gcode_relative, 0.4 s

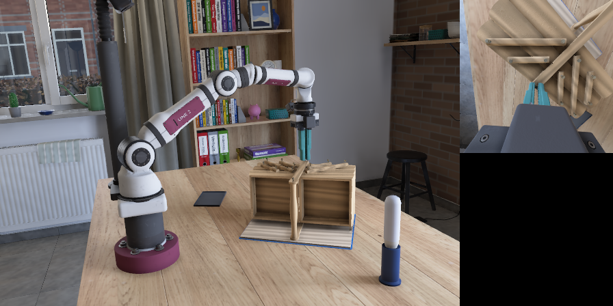R 524 123 193, 0 0 -100, -100 -6 0, 6. Camera -18 -1036 523, 24 94 -23, 96 -26 -6

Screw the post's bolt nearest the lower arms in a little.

G91 G1 X0.0 Y0.0 Z0.0 A0.0 B-0.1 C-0.1 S14.4
